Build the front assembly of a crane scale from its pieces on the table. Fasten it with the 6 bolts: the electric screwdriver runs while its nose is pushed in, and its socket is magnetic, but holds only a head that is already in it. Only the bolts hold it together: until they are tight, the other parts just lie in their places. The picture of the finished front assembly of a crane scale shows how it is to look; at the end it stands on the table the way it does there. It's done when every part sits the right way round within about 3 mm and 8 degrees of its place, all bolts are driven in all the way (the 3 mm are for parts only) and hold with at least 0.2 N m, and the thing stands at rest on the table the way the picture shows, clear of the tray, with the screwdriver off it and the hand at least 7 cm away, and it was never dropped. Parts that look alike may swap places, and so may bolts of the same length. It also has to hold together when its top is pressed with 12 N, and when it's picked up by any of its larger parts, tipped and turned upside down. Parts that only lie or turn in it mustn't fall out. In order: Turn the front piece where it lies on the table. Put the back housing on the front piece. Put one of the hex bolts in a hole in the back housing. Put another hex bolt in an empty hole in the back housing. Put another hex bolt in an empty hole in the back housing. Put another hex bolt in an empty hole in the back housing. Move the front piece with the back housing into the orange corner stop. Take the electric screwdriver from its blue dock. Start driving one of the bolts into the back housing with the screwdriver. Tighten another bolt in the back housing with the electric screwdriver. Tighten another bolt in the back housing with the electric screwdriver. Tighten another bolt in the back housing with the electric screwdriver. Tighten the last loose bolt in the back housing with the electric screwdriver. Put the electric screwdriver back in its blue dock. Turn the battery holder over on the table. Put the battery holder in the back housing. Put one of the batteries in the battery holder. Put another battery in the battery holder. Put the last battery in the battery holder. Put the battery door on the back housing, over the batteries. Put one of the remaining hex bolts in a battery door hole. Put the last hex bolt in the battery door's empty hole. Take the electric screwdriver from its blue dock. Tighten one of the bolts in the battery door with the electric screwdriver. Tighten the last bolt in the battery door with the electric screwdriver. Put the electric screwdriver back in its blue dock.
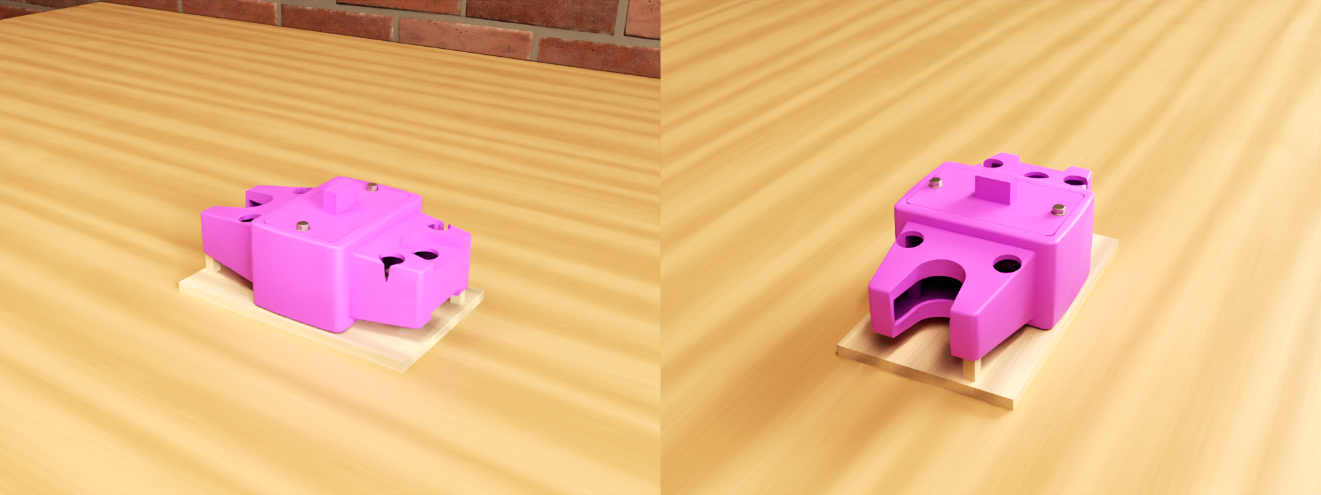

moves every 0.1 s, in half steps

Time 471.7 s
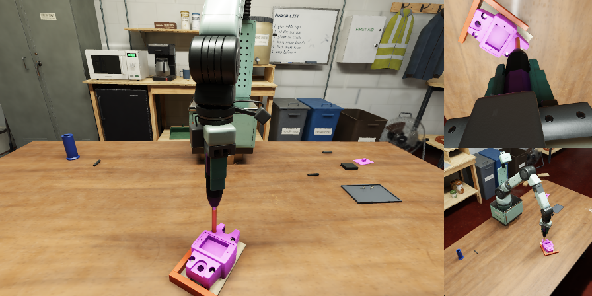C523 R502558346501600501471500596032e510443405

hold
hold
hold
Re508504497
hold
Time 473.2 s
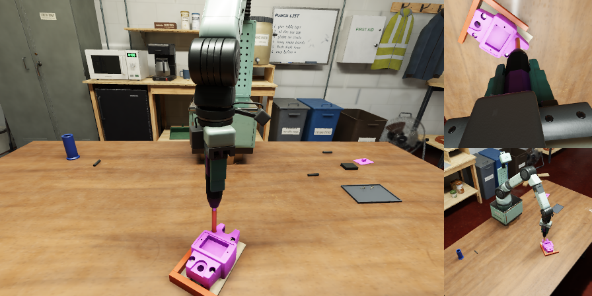C523 R502559346501600501471500596032e511444405

hold
R500508500
hold
hold
hold
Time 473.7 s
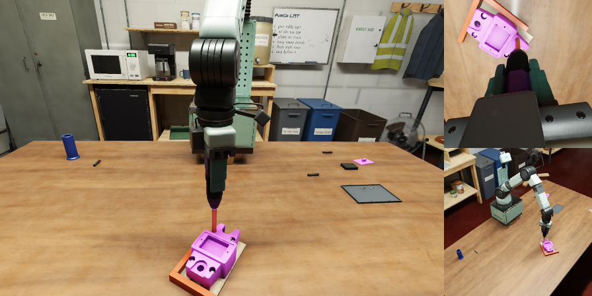C523 R502559346501600501470500595032e511444404

hold
hold
R500508500
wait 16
R499506503497500499500
R501502508492500501500
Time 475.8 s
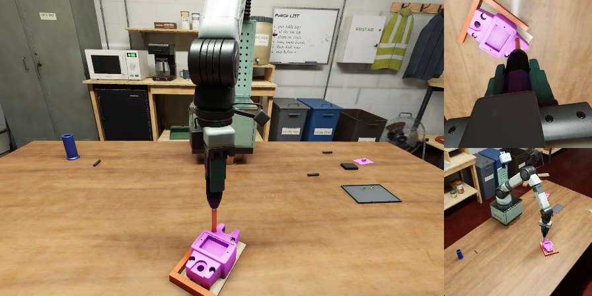C523 R501559347501600499471501596032e511444405

R503500514488500502500
R503498514488500502500
R502494512490500501500
R509488509
R516484505500494500500
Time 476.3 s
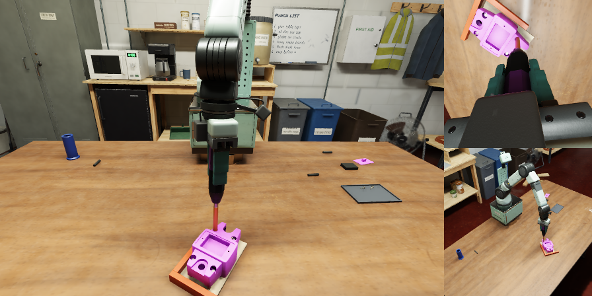C523 R503558350499600492471508595032e511439410

R525484498500474500500
R526488496498458501500
R519490494497452499500
R508492491500448500500
R503496491500444500500
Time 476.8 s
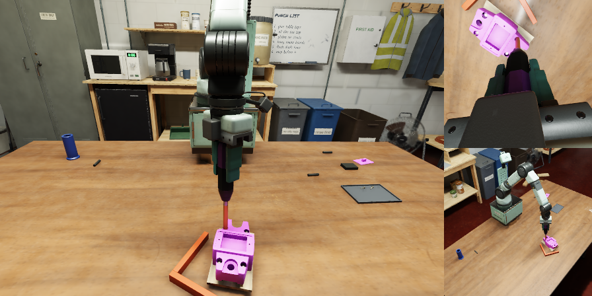C523 R508556349503600493436507576032e509438410

R504498492498440501500
R499496492497436499500
R497496491499434498500
R492498488500436500500
R490500484500434500500
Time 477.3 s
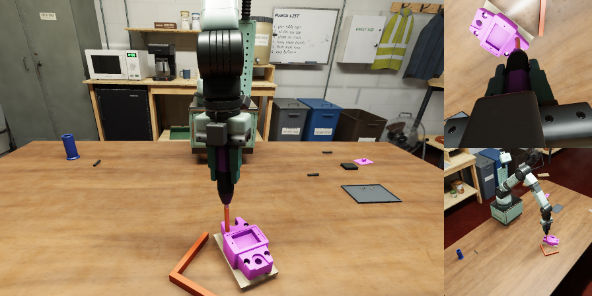C523 R507556346507600495404508528032e501440408

R488498477500438500500
R485498469497440499500
R482498464497446499500
R477500461500450500500
R477500457500458500500
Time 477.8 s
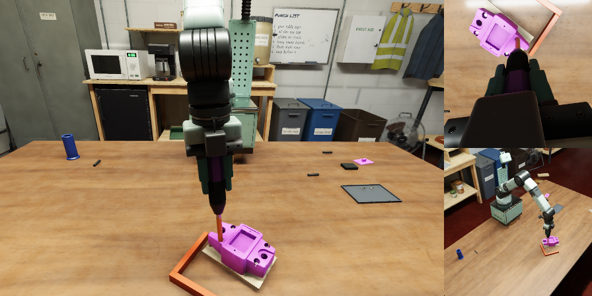C523 R502556337508600499403508477032e492446402

R475498456497468499500
R471496459497484499500
R471496463
R472500467
R477502474
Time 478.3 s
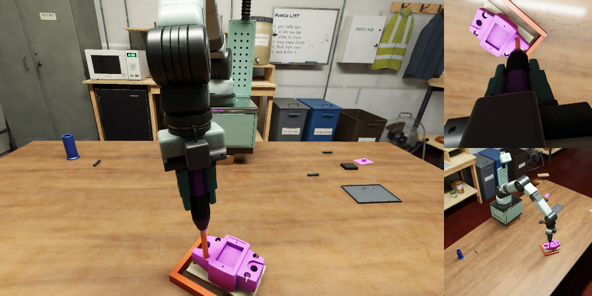C523 R495557327509600499406508467032e487453397

R487502485
hold
hold
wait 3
R496498499
R496500499
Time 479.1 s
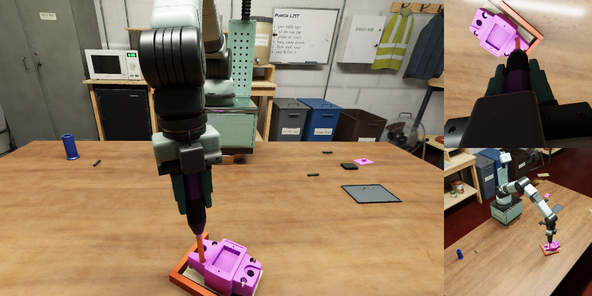C523 R494557326509600499406508467032e486454395

R496504499
R500504500
R498504501
R500502500
R500504500
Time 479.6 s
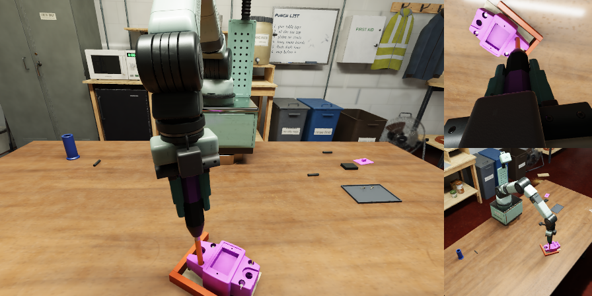C523 R493558326509600499406508467032e486455395

R500498500
hold
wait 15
R499498496502498499500
R498498494506498500500
R497498491506500500500
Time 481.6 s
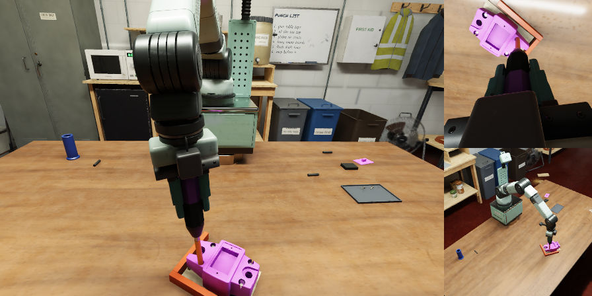C523 R493558325509600501406509466032e486457394

R495498491504500501500
R490498495502500499500
R486498496499500498500
R484496495501500497500
R485496494
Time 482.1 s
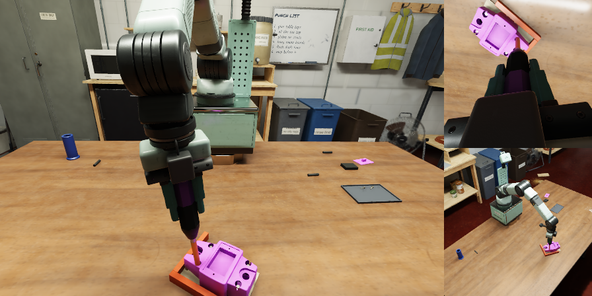C523 R491558324511599504407512467032e484460393

R485498494502500499500
R484498497502500499500
R484498495500500500500
R484498495501500502500
R488496496
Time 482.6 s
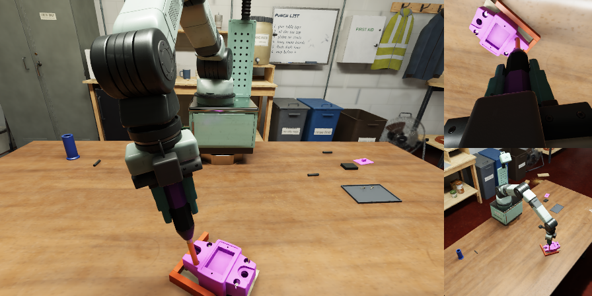C523 R488558323517598506407518467032e480462392

R491492499
R492490501
R491490499
R493490498
R496492499498500507500
